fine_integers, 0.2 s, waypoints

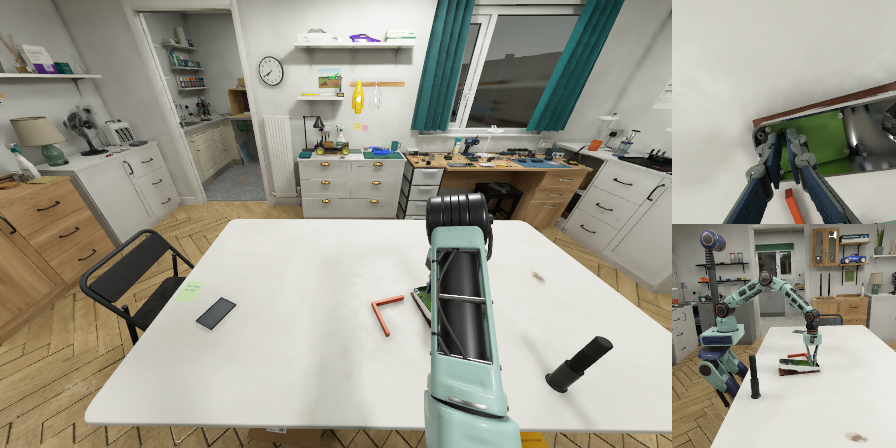R 592 -220 49, 0 0 -100, -98 -19 0, 10. Base. Head 1 33. Camera 9 136 726, 84 1 -54, 1 -100 0
59189,-22009,4880,24265,-19935,-20,1000,0,0,0,149,5744

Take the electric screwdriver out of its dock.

59089,-22010,7080,24257,-19944,-23,4801,-1,-2,-1,149,5727
